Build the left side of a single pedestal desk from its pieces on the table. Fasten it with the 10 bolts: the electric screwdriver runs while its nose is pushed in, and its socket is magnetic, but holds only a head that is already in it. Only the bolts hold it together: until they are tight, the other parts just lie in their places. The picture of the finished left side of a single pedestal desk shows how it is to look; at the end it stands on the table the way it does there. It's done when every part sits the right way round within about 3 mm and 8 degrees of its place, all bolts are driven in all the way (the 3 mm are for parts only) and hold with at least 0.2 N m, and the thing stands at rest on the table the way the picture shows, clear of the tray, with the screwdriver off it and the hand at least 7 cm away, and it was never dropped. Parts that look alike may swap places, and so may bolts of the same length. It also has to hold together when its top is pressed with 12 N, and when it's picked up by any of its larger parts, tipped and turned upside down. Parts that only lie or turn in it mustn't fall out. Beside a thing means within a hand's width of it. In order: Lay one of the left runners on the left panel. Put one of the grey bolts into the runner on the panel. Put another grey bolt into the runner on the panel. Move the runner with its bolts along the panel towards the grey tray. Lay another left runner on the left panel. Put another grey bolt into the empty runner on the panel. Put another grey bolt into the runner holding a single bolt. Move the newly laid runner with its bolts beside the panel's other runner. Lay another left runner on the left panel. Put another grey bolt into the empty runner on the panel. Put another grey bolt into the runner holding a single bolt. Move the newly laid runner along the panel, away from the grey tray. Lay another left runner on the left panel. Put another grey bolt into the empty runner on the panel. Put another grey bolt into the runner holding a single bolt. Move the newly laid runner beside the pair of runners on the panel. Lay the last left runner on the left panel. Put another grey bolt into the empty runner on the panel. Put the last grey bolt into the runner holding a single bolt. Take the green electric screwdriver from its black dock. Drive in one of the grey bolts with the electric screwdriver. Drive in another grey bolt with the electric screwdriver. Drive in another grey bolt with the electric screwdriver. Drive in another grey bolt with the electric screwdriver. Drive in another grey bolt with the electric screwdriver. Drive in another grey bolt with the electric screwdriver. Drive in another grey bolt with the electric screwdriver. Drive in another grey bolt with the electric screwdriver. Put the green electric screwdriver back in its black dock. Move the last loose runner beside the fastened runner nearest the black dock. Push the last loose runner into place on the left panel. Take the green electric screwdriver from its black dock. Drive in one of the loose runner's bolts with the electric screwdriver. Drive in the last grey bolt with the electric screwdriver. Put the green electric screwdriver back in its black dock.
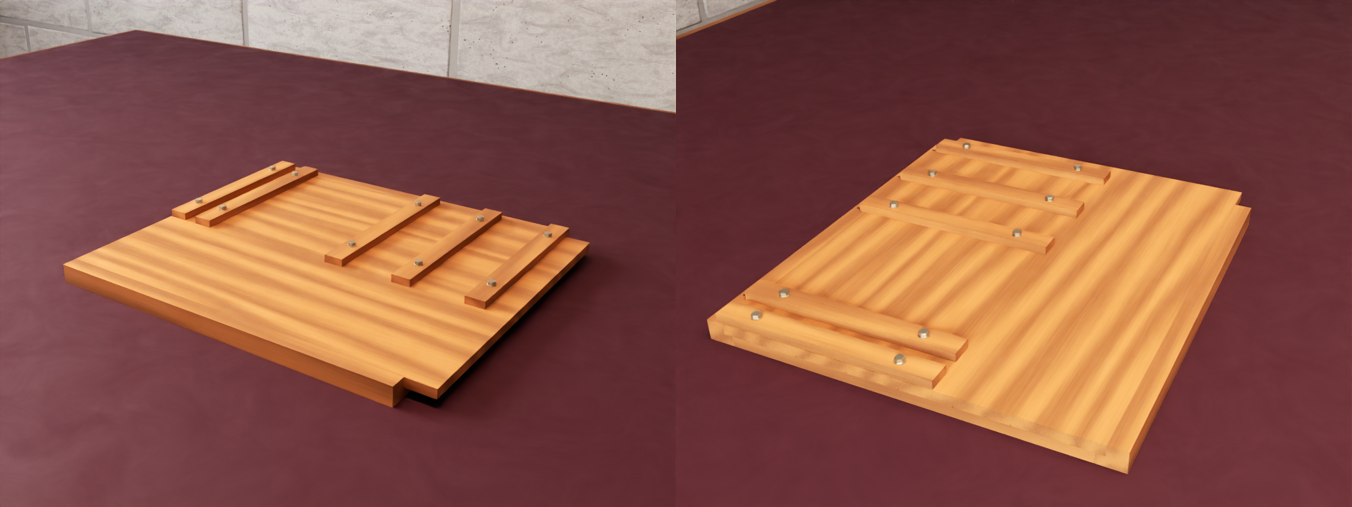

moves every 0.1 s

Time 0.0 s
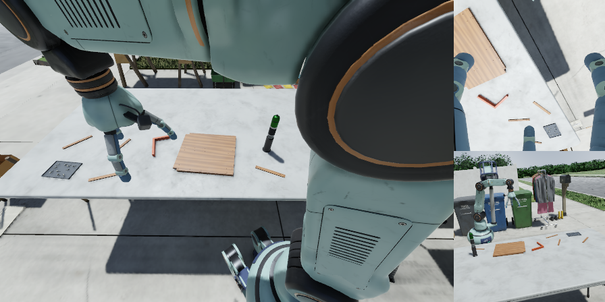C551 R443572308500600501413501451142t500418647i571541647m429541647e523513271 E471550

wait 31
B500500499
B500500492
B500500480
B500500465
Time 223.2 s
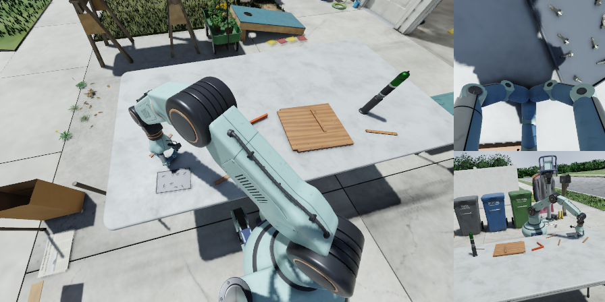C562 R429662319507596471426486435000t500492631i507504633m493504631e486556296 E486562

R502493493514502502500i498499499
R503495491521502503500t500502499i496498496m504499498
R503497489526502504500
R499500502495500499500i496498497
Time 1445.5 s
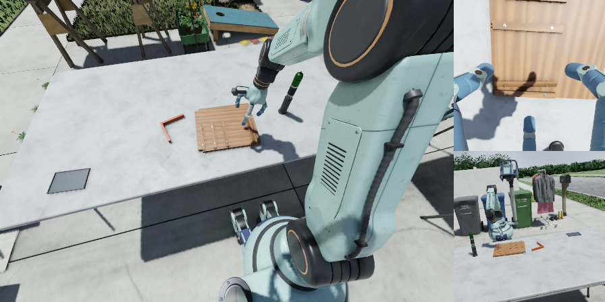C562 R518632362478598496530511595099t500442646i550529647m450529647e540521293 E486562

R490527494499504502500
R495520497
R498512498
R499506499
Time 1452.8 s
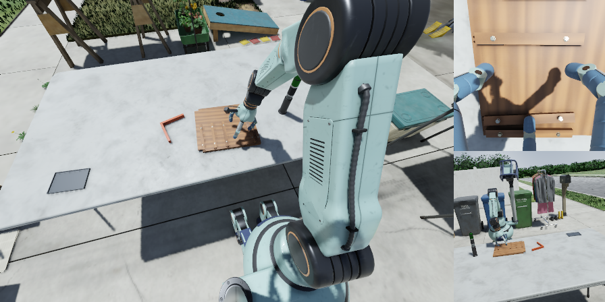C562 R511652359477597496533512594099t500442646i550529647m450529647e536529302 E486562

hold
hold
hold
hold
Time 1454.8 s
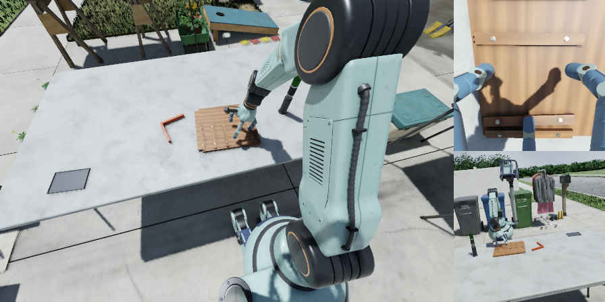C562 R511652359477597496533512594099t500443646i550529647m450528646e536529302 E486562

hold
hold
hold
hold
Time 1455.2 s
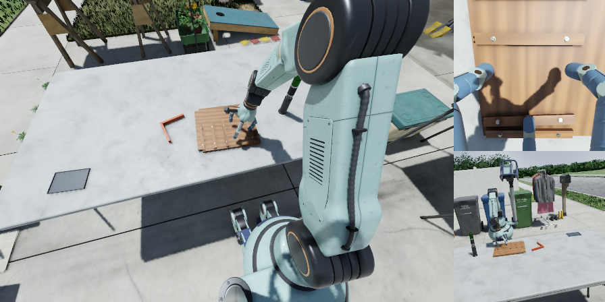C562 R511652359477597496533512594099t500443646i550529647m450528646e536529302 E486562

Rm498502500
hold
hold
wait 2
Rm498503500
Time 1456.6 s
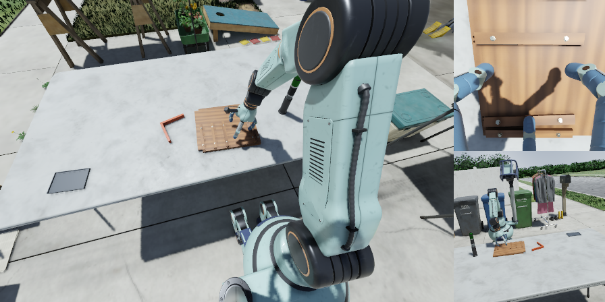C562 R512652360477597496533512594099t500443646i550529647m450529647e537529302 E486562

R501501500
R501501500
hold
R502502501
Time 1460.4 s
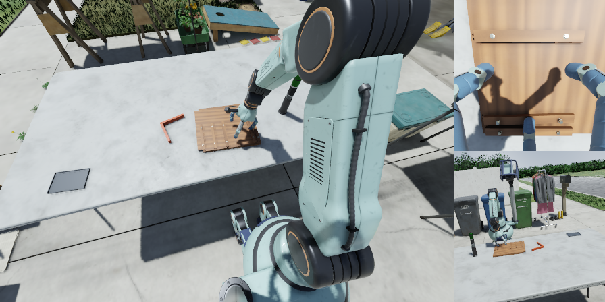C562 R512652360477597496533511594101t500443646i550529647m448530646e537529302 E486562

hold
Rm497502500
hold
Rm498502500
hold
hold
Rm498501500
Rm499501500
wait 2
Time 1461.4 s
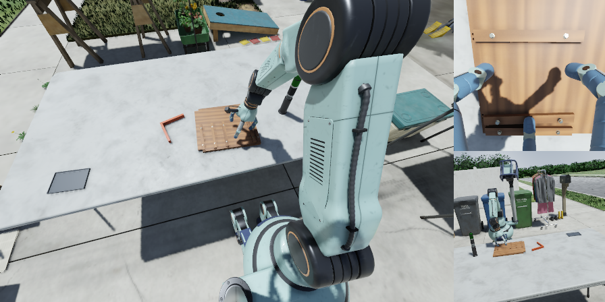C562 R512652360477597496533511594100t500443646i550529647m449530646e537529302 E486562

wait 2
R499502499m500501501
Rm500500501
hold
R498502499
hold
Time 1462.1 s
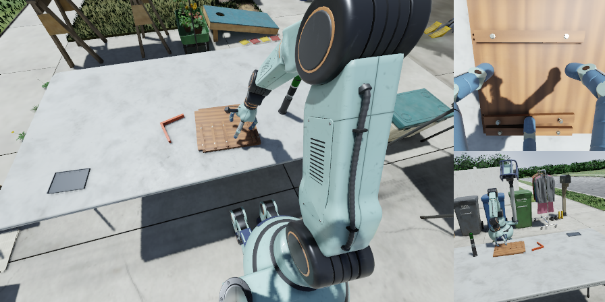C562 R512652360477597496533511594101t500442646i550529647m448530647e536528302 E486562

Rm501499500
R499502499
Rm500499500
hold
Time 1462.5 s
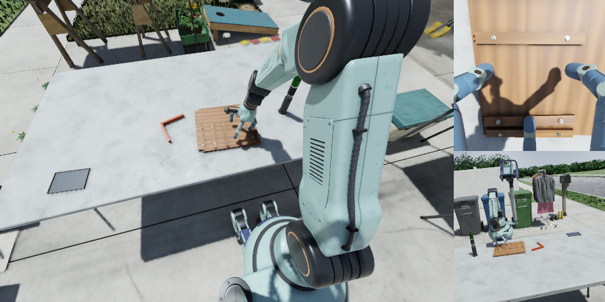C562 R512652359477597496533511594099t500442646i550529647m450529647e536528302 E486562

hold
hold
hold
hold
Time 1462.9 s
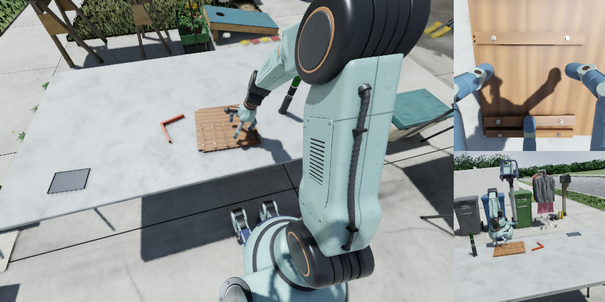C562 R512652359477597496533512594099t500442646i550529647m450529647e537528302 E486562

Rm499499500
hold
hold
hold
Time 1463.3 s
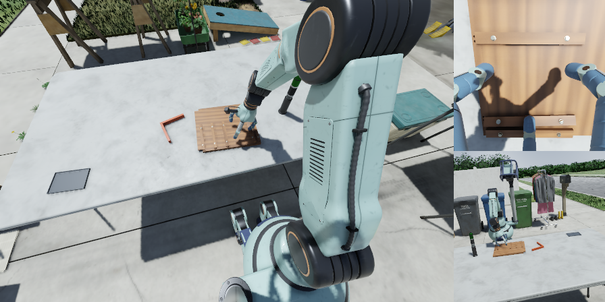C562 R512652359477597496533512594099t500442646i550529647m450529647e537529302 E486562

hold
Rm498499500
hold
hold
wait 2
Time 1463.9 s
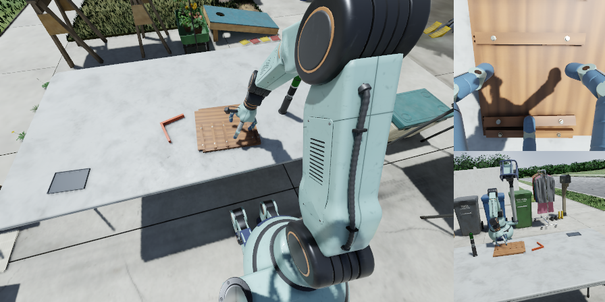C562 R512652359477597496533512594099t500442646i550529647m450529647e537529302 E486562

Rm498500500
hold
hold
hold
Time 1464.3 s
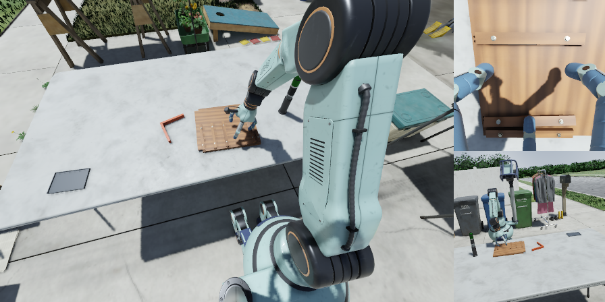C562 R512652359477597496533512594099t500442646i550529647m450529647e537529302 E486562

hold
Rm497500500
hold
hold
hold
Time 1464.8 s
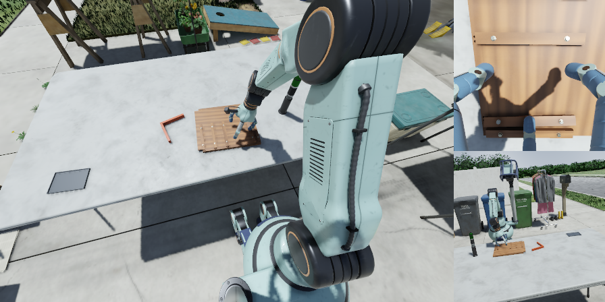C562 R512652359477597496533512594099t500442646i550529647m450529646e537529302 E486562

hold
hold
hold
hold
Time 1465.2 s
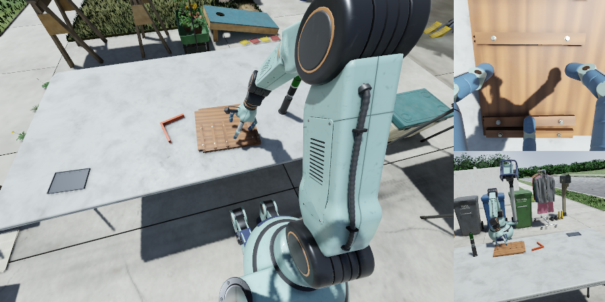C562 R512652359477597496533512594100t500442646i550529647m450529646e537529302 E486562

hold
hold
Rm497499501
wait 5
Rm497500500
Rm497500499
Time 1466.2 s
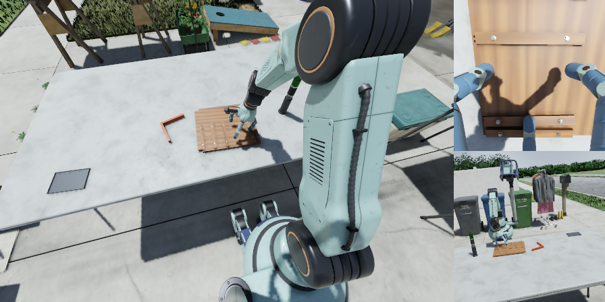C562 R512652359477597496533511594099t500442646i550529647m450529647e536528302 E486562

hold
hold
hold
hold
Rm498499500
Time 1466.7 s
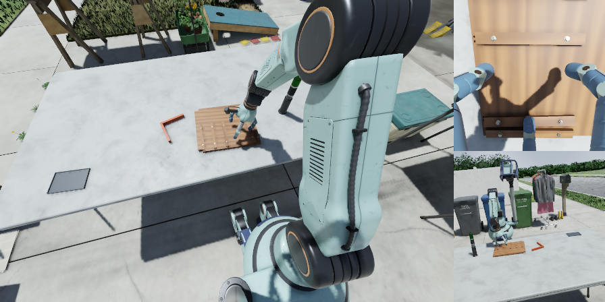C562 R512652359477597496533512594100t500442646i550529647m449529646e537529302 E486562

hold
R500499500
R500496500
R502495498m499500500
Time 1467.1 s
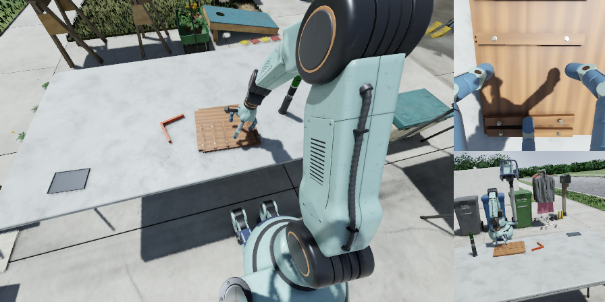C562 R512651359476597496533512594100t500442646i550529647m448528646e537528302 E486562

R504495494m501501500
R505497490m502501500
R507499487
R507500488
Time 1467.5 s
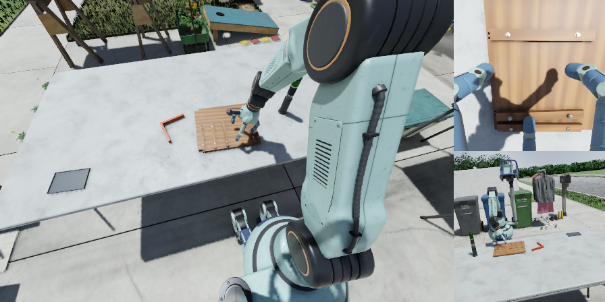C562 R514650354476597496533512594100t500442646i550529647m449529646e538526299 E486562

R506499489
R504500493
R501500498
hold
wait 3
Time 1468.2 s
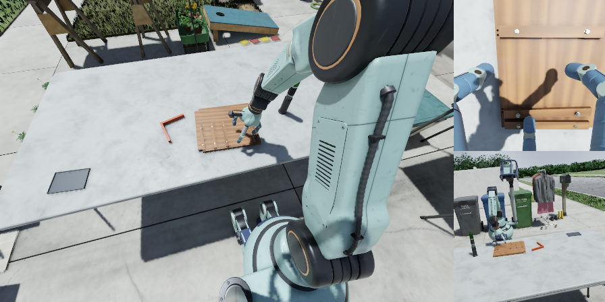C562 R515650352476597496533512594100t500442646i550529647m450529646e538524297 E486562

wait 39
R500501500
R500502500
R500503500
R500503500
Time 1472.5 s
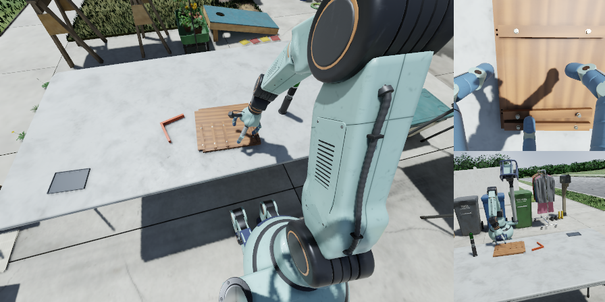C562 R515651352476597496533512594100t500442646i550529647m450529646e538524298 E486562

R500503500
R500503500
hold
hold
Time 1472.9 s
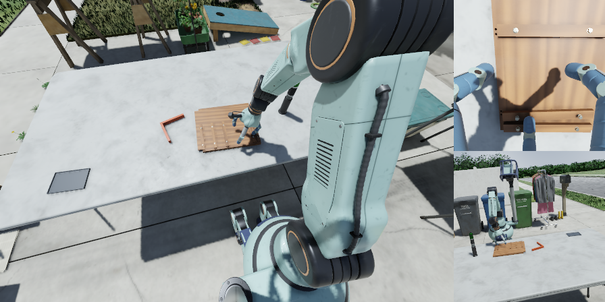C562 R515651352476597496533512594099t500442646i550529647m450529646e538525298 E486562

hold
hold
hold
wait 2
Rm500500501
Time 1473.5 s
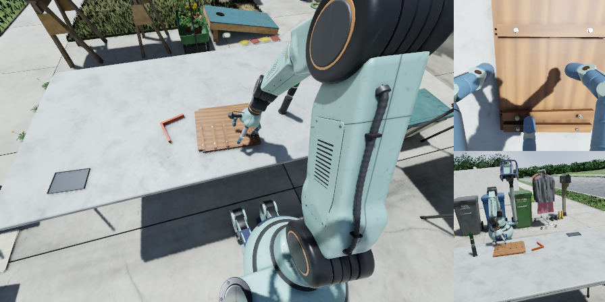C562 R515651352476597496533512594099t500442646i550529647m450529646e538525298 E486562

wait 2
R500501500
hold
R500502500
hold
Rm499500500
hold
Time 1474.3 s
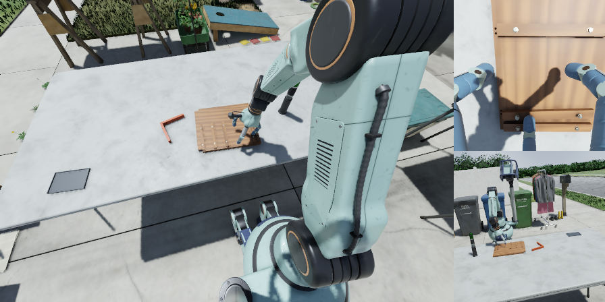C562 R516652352477597496533512594099t500442646i550529647m450529647e538525298 E486562

hold
Rm499501500
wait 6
R499501500m498501500
hold
R499501499
R498502499
Rm499500500
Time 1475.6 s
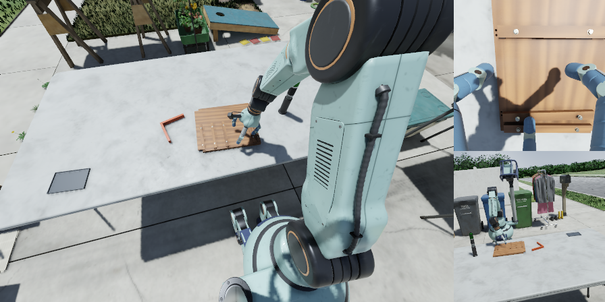C562 R515652352477597496533512594101t500442646i550529647m449530646e538525298 E486562

hold
R499501500
Rm501499500
hold
hold
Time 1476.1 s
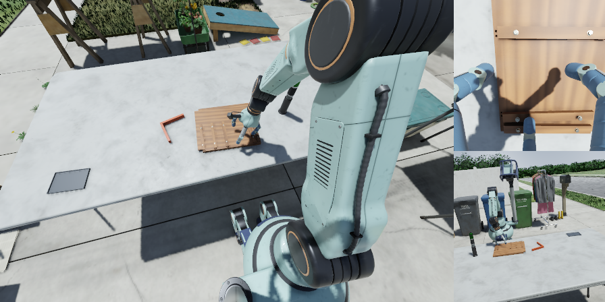C562 R515652352477597496533512594100t500442646i550529647m448530646e538525298 E486562

hold
Rm502498501
hold
hold
hold
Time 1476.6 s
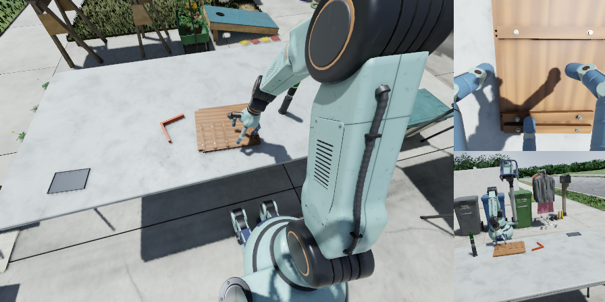C562 R515652352477597496533512594100t500443646i550529647m449529646e538525298 E486562

hold
Rm502498501
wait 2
R499502500
Rm502498500
hold
Rm503499500
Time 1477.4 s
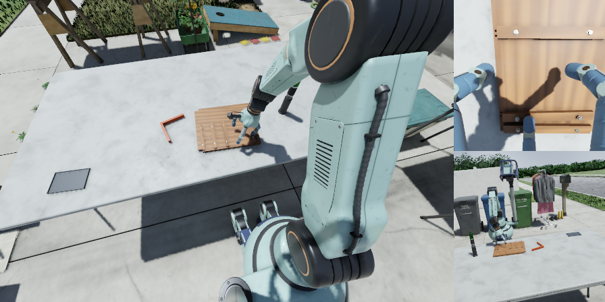C562 R515652352477597496533511594099t500442646i550529647m450528647e538525298 E486562

hold
hold
hold
Rm500500501
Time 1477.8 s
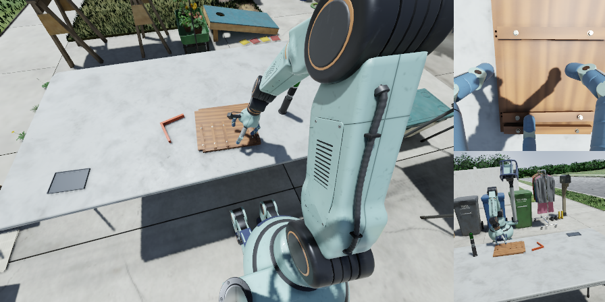C562 R515652352477597496533512594098t500442646i550529647m452528647e538525298 E486562

hold
Rm499501500
Rm498501500
Rm497502500
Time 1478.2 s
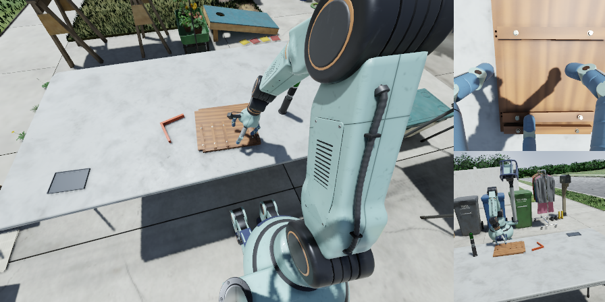C562 R515652352477597496533512594098t500442646i550529647m452528647e538525298 E486562

hold
Rm497502500
Rm496502500
hold
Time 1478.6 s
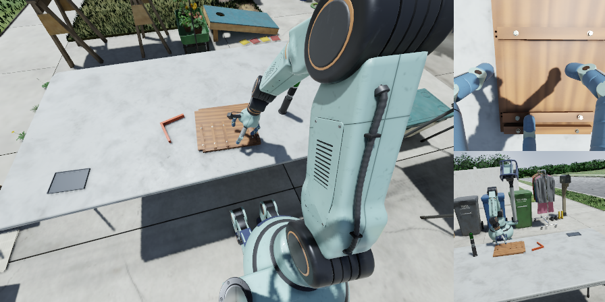C562 R515652352477597496533512594098t500442646i550529647m452528647e538525298 E486562

Rm496503500
Rm495503500
hold
hold
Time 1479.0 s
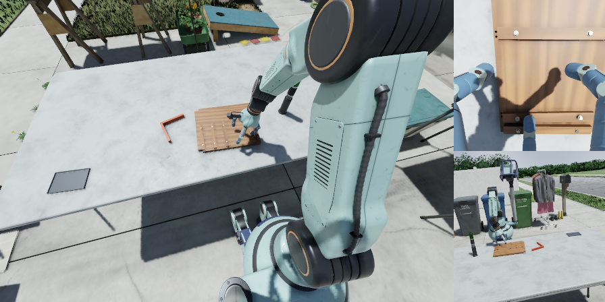C562 R515652352477597496533512594099t500442646i550529647m451528647e538525298 E486562

Rm495503500
Rm495503500
hold
hold
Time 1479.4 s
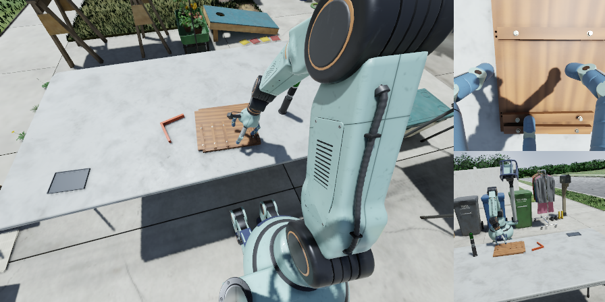C562 R515652352477597496533512594099t500442646i550529647m450529647e538525298 E486562

Rm495503500
hold
hold
hold
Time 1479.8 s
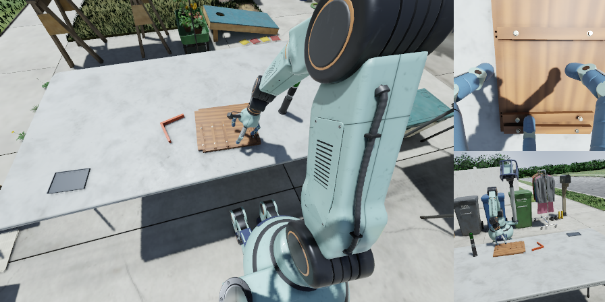C562 R515652352477597496533512594099t500442646i550529647m450529647e538525298 E486562

Rm494503500
hold
hold
hold
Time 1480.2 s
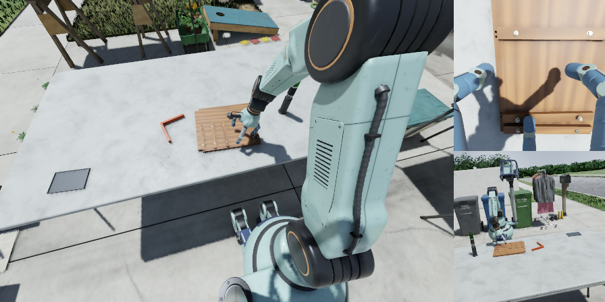C562 R515652352477597496533512594099t500442646i550529647m450529647e538525298 E486562

hold
Rm494504499
hold
R499502499
